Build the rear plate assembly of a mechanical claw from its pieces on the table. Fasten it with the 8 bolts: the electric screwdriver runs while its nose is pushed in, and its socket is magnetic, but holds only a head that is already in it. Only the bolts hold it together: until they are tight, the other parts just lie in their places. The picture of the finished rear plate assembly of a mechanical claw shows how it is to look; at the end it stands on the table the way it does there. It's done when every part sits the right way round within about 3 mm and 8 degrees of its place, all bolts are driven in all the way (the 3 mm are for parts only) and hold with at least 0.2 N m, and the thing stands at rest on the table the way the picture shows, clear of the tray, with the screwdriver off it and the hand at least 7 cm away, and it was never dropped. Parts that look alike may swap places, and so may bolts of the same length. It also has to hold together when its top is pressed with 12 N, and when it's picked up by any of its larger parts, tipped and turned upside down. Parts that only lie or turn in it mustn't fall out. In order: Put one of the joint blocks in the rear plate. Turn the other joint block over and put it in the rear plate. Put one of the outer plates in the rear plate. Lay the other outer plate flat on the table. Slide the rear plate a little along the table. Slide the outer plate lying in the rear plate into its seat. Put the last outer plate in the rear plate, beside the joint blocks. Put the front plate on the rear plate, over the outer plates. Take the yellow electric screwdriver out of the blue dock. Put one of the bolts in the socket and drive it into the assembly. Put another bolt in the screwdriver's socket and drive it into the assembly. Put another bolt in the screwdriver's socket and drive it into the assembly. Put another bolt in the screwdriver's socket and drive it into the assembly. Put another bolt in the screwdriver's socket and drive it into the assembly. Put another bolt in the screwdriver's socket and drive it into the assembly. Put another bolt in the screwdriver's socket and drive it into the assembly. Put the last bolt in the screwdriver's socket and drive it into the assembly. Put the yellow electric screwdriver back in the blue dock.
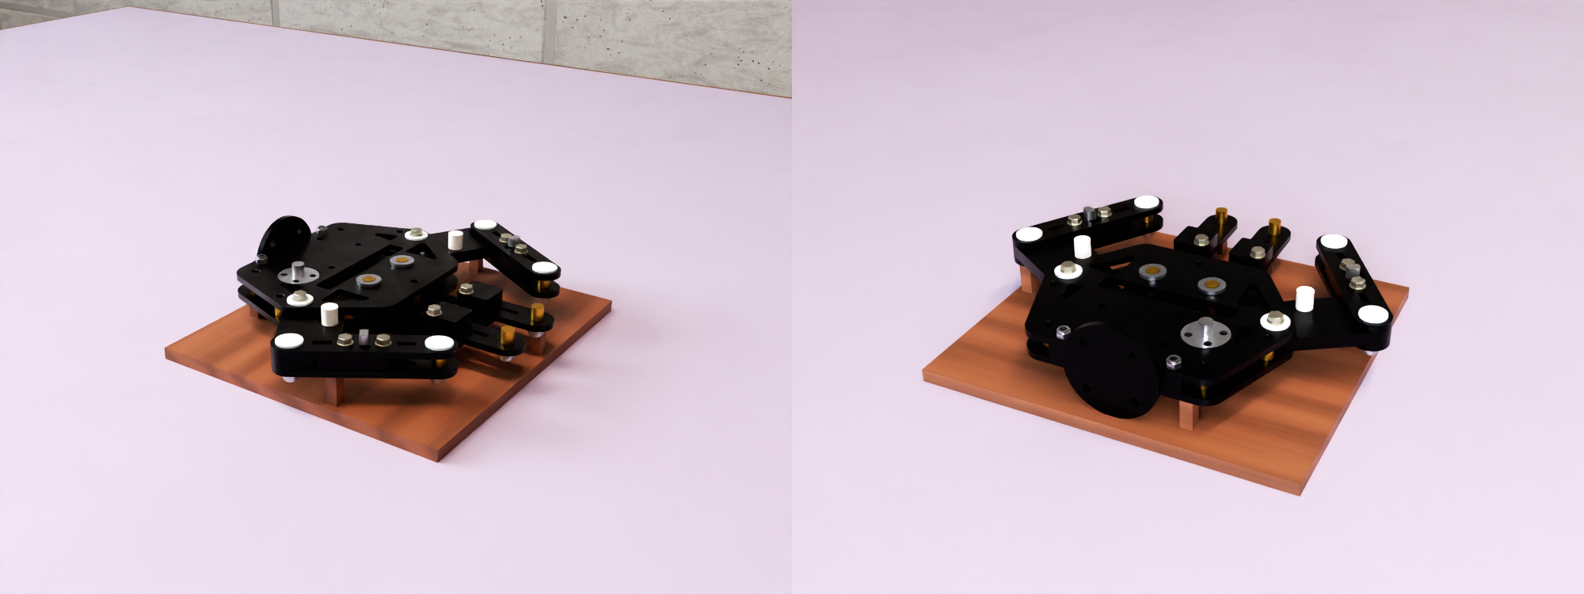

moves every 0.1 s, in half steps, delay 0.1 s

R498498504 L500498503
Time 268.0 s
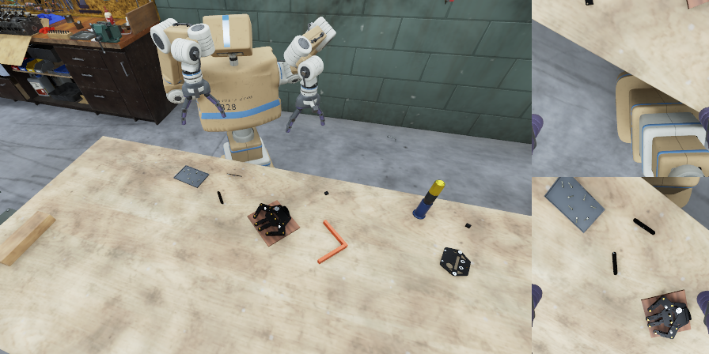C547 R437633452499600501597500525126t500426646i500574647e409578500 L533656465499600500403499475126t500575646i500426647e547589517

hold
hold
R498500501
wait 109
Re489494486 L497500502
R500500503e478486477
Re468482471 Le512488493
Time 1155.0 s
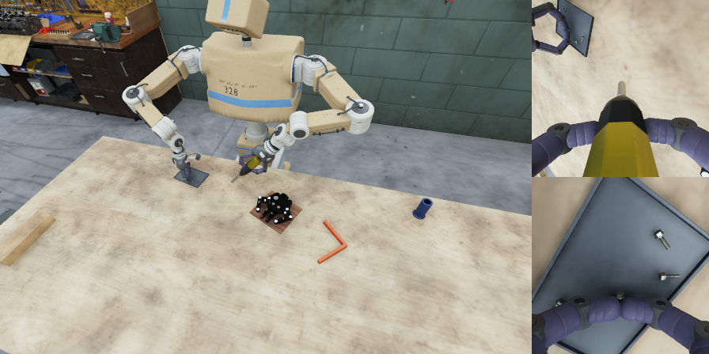C547 R396725463501600500506500400000t500493629i500506629e359637496 L469690439431572502572569498028t500523630i500479630e573629438

R506484515501512494500i500494497 L440536567500500537500
R504488515500512490500e484484512 L439538566500500537500
R502492513501510484500 L438540567500500537500i500523487
R499494508500506480500 L436538561501500534500
R498496504500502480500 L434536549500500527500
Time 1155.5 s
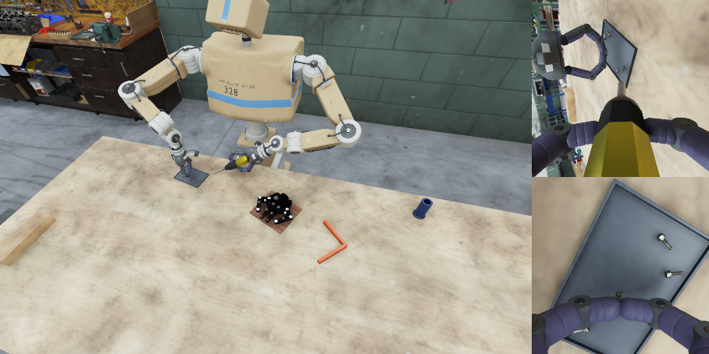C547 R397722466512599500497500400000t500493629i500506630e353633500 L451700457410544503544590499028t500523630i500479630e568658448

R498498501498502481500 L433534538500500520500e443562528
R498498501498500481500 L438526527500500513500
R498498501499500478500 L442520519
R498498501499500478500 L444518515500500503500
R500498503500500483500 L449514508
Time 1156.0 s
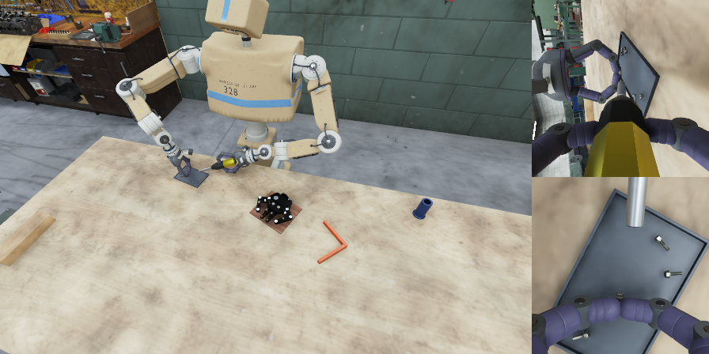C547 R397722466528596499497500400000t500493629i500506630e349634506 L435707463406534504534594499028t500523630i500479630e557668452

R500498503499500488500 L456512505
R501498502498500491500 L472508503
L490500503
hold
hold
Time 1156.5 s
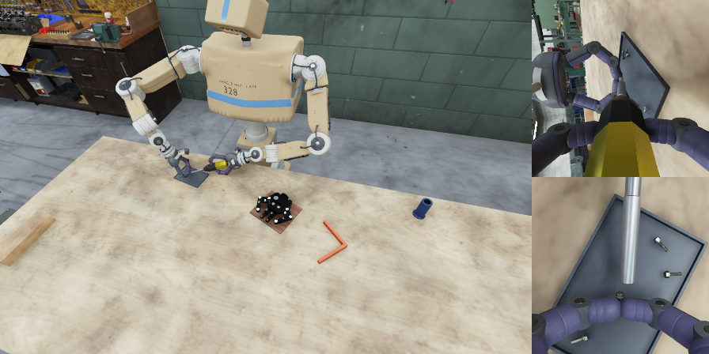C547 R396722466536593498497500400000t500493629i500506630e347635510 L427710463406534503534594499028t500523630i500479630e547672454

hold
L501496502
hold
hold
hold
hold
hold
hold
hold
hold
hold
Ri500494496
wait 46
L501498502
L499498506
L498498507
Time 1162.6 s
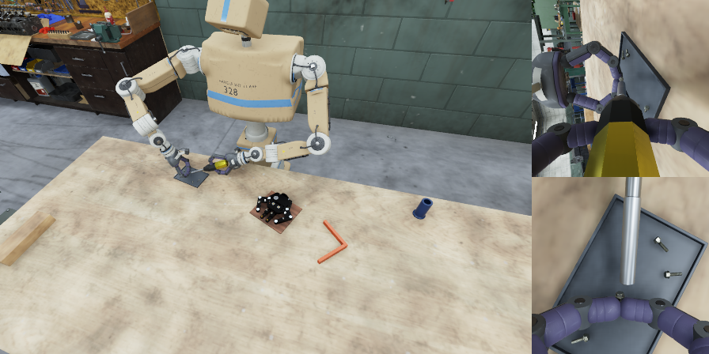C547 R396722466536593499497500400000t500493629i500506630e347635510 L426710464406534503534594499028t500523630i500479630e546672454

R501494502 L496498505
L495500504
L494500502
L496498501
L497496502
